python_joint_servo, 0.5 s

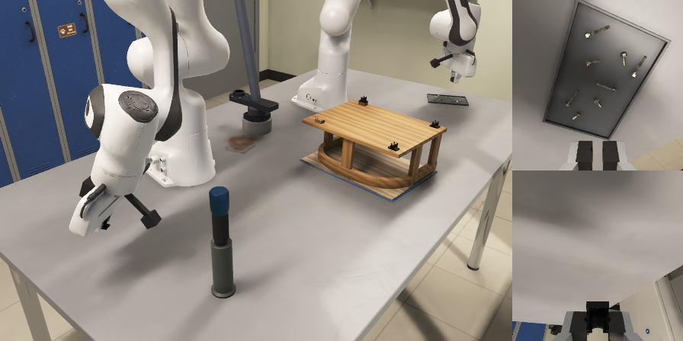R joints -20 7 -43 155 -46 28 -46, 204 -718 95, -37 -19 -91, 43 -90 1, 14. L joints -28 18 -18 138 14 25 -10, 390 724 86, 0 0 -100, -74 67 0, 7. Camera 939 -1093 620, -58 67 -47, 76 65 0
right.servo_j([-0.349, 0.124, -0.755, 2.703, -0.797, 0.485, -0.805])
right.gripper.move(0.014)
left.servo_j([-0.497, 0.320, -0.308, 2.417, 0.241, 0.432, -0.174])
left.gripper.move(0.007)

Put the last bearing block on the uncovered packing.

right.servo_j([-0.207, -0.148, -0.613, 2.714, -0.654, 0.842, -0.655])
right.gripper.move(0.000)
left.servo_j([-0.496, 0.321, -0.309, 2.416, 0.239, 0.433, -0.172])
left.gripper.move(0.009)
